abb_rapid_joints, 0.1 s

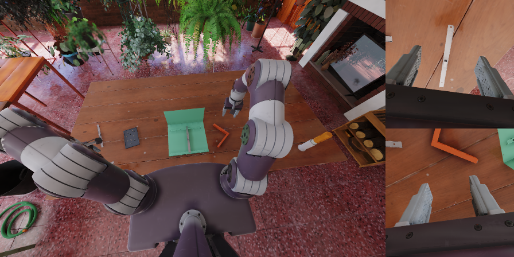R joints 15 25 32 86 0 36 0, 458 -292 939, 0 0 -100, 25 97 0, 60. L joints 54 25 41 87 0 27 52, 283 497 886, 0 0 -100, -96 -29 0, 85. Torso joints 736. Base. Camera 8 -7 1595, 49 -6 -87, -12 -99 0
T_ROB_R: MoveAbsJ [14.9,25.0,32.4,85.9,0.2,36.3,-0.2], vmax, fine, tool0;
T_ROB_R: g_MoveTo 60.0;
T_ROB_L: MoveAbsJ [54.4,24.9,41.1,87.1,0.2,26.8,52.3], vmax, fine, tool0;
T_ROB_L: g_MoveTo 85.0;
Set_torso [736.2];
Set_base [0.0,0.0,0.0];

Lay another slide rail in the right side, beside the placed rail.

T_ROB_R: MoveAbsJ [14.8,25.0,32.4,86.0,0.2,36.3,-0.1], vmax, fine, tool0;
T_ROB_L: MoveAbsJ [57.1,30.1,40.2,82.6,0.2,27.1,49.6], vmax, fine, tool0;
T_ROB_L: g_MoveTo 45.0;
